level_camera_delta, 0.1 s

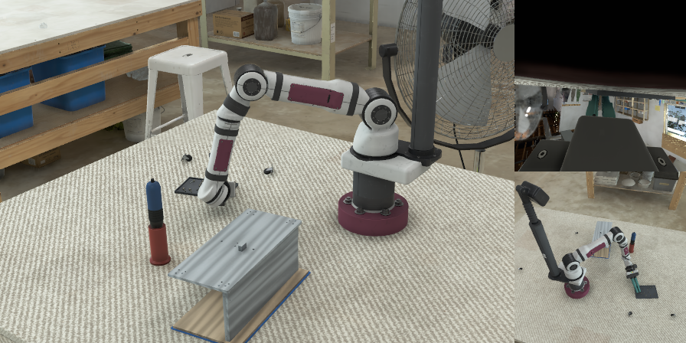R -117 871 1852, 6 38 92, -100 -1 6, 6. Camera 887, -1 41 91, 100 3 0

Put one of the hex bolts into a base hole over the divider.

R500498500499500500498
